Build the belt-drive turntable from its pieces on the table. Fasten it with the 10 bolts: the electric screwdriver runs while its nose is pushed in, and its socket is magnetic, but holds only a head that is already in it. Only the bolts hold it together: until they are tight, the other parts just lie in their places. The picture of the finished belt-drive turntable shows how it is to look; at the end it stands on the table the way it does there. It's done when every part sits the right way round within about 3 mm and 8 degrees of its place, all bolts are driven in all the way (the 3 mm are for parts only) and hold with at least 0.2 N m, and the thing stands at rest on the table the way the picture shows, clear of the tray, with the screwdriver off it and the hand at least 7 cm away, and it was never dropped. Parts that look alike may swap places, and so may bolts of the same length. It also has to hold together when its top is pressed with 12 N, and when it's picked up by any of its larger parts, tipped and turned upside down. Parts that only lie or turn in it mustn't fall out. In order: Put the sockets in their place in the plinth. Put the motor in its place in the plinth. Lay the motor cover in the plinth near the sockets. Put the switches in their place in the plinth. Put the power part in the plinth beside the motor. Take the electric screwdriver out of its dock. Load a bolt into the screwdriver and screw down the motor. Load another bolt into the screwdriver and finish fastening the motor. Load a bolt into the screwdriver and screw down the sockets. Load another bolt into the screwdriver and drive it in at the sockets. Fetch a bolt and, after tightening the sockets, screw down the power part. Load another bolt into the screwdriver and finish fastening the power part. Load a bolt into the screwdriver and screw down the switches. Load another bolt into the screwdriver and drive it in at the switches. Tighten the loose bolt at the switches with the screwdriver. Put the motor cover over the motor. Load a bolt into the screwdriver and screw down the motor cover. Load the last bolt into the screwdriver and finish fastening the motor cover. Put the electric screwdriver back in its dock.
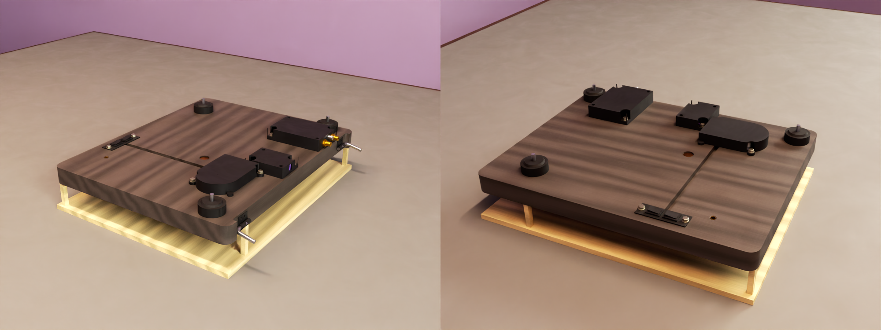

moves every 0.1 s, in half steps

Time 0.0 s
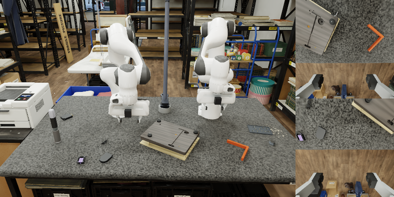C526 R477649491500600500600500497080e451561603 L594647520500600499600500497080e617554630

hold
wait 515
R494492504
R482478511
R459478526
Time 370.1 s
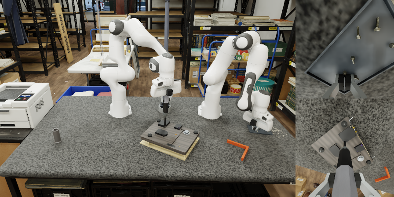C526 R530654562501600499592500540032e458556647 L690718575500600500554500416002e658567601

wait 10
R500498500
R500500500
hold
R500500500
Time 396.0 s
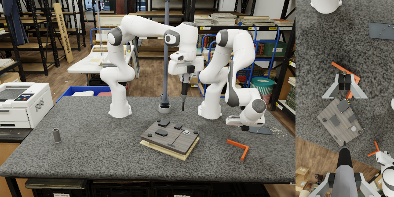C526 R552607529500600498592501540033e461560609 L643684535506580560600500490002e633563594

R532502416 L427484489524468501500
R525508437 L427482485524468503500
R518510459 L427482485524468505500
R511504479 L425486486524470505500
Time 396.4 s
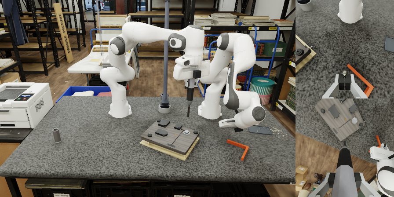C526 R558609514501600498592500540033e467568594 L626680532489567573599500516002e633567586

L427486483522470505500
L427488481522468507500
L429486479522468509500
L427486479523468511500
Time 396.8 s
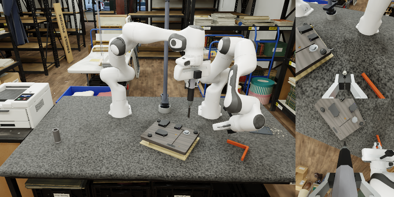C526 R558609514501600497592500540033e467569593 L610677528470554578593499537002e634572579

L423486480521468513500
L423488480521468513500
L425490480521468513500
L425490480519468515500
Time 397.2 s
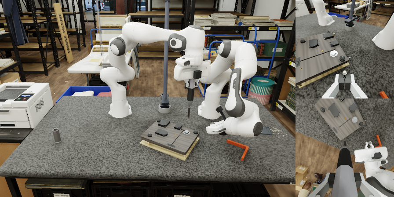C526 R558609514501600497592500540033e467569593 L594674524449539576583499556002e634577574

L425490480517466515500e511514487
R500498500 L425488480517466515500
L427486479517466517500
L427486479515466517500
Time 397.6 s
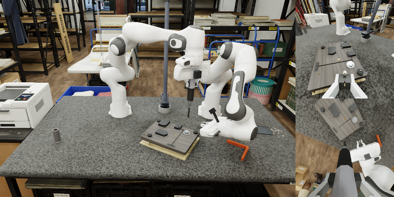C526 R558609514501600497592500540033e467569593 L578671520429523566568499573002e635579571

L427488479513466517500
L425488480511472516500
L423490482509476514500
L435492483504484508500
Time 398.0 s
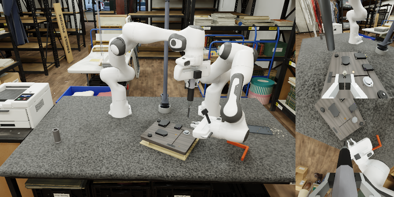C526 R558609514501600497592500540033e467569593 L562668516417511554554500584002e634580570

L457494486
L480496491500496502500
hold
hold
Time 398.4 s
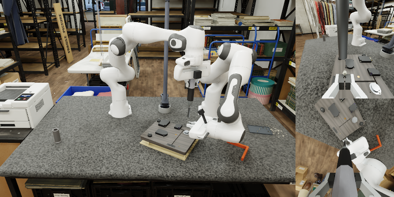C526 R558609514501600497592500540033e467569593 L558667515415509552553500585002e632581569

hold
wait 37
R500500500
R502510502
R502518502
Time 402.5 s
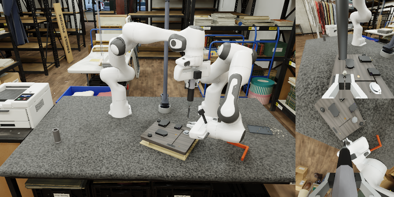C526 R558610514501600497592500540033e467569593 L558667515415509552552500585002e632581569

R502520502
R500516502
R500512502
R500510500
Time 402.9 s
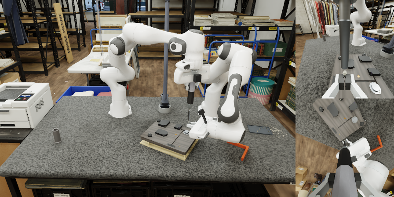C526 R558614515501600497592500540033e466568594 L558667515415509552552500585002e632581569

R500510500
R500508500
R500504500
R500504500
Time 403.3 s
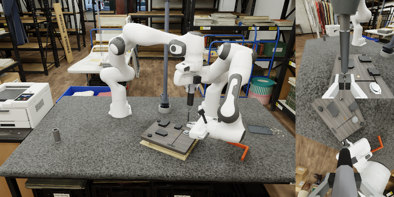C526 R558616515501600497592500540033e466568594 L558667515415509552552500585002e632581569

R502508500
R502510500
R502510500 L500498500
R500514500
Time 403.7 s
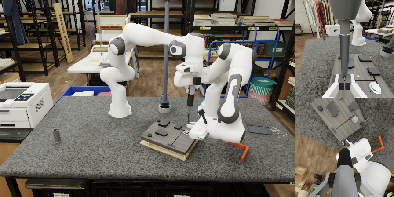C526 R559617514501600497592500540033e466568593 L558668515415510552552500585002e632581569

R500516500
R500516498
hold
L498494500500500500504
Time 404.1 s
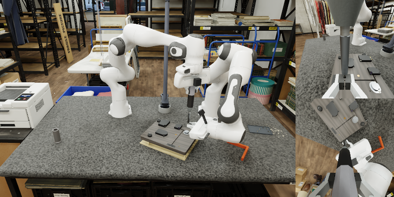C526 R558619514500600498592500540032e466569593 L558668515415510552552500585002e632581569

hold
L498496500500500502504
R502498500
R502492500 L500496500
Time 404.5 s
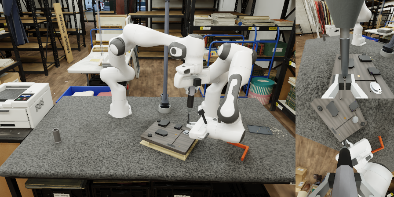C526 R558618514500600498592501540032e466569593 L558668515415510552553500585003e632581569

R502494502
hold
hold
R500500500
hold
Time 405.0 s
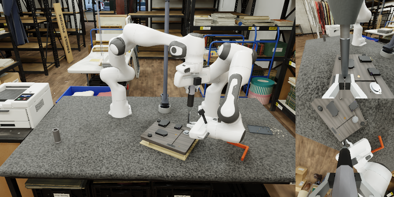C526 R559618514501600497592501540032e466568593 L558667515415509552552500585002e632581569

hold
hold
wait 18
L500498500500500500514
L500500500500500500512
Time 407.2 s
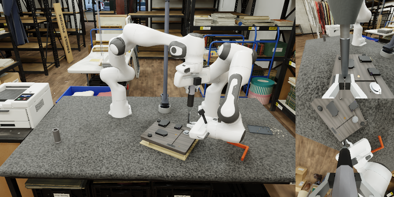C526 R559618514501600497592500540032e466568593 L558667515415509552552500585002e632581569

hold
hold
hold
hold
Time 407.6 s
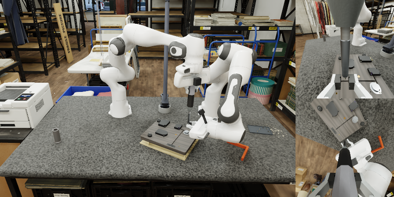C526 R559618514501600498592500540032e466569593 L558667515415509552552500585014e632581569

hold
R500488500
R498472502
R497468524 L512500495
R497476556 L531500488500500498500
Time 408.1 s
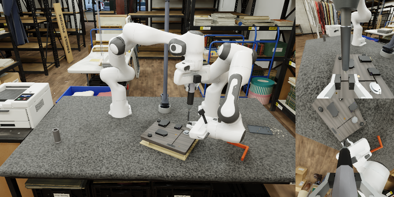C526 R558614516501600498592500540032e466567595 L558667515415509552553500585014e632581569

R494490584 L562502491498504496500
R489500597 L586506504494512492500
R487510601 L595512516489520488500
R489512599 L591514524487526483500
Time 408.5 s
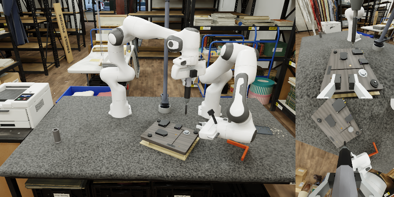C526 R556614535501600497592500540032e462559612 L574669515420516558558501581014e636581570

R487516597 L585516526485530481500
R486520595 L583518522483532481500
R486530591 L581516522483532483500
R486540587 L581510526481532485500
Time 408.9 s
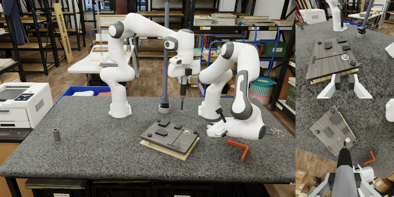C526 R554620555501600497592500540032e460555632 L592672520436533570574500567014e637579573

R488554577e497500572 L581512528479532485500
R491568562 L581516526479532485500
R494580538 L581518524479532485500
R497582518 L581516524479532487500
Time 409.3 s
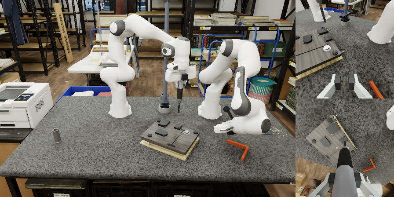C526 R552634568501600497592500540032e459556642 L609675525457549576587501549014e636574577

R498568504 L579516524477532489500
R498548498 L579518524475532489500
R500524498 L581518524476532491500
L583520522476530491500
